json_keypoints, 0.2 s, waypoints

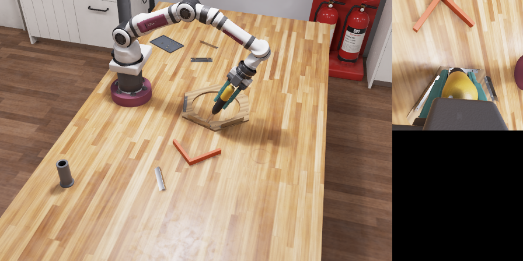R 405 -124 140, -47 -21 -86, -86 31 40, 31. Camera 603 -1361 1107, -17 73 -66, 97 25 2
{"arm": {"points": [461.6, -99.2, 243.0, 427.0, -131.8, 130.0, 383.1, -116.3, 150.3]}}

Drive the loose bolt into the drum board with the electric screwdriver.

{"arm": {"points": [466.4, -100.4, 237.5, 415.9, -128.1, 131.8, 398.8, -122.0, 140.2]}}
